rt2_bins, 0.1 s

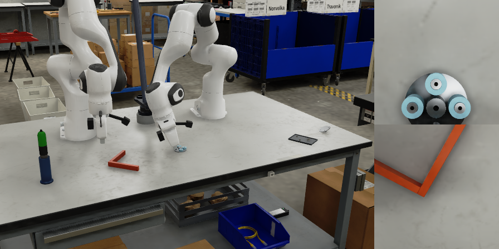R 459 -361 131, 0 0 -100, 96 -28 0, 25. L 411 -32 27, 7 31 -95, 97 -24 0, 17. Camera 1992 -768 749, -84 42 -34, 45 89 1

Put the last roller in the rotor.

0 128 128 128 128 128 128 175 128 128 128 128 128 128 255
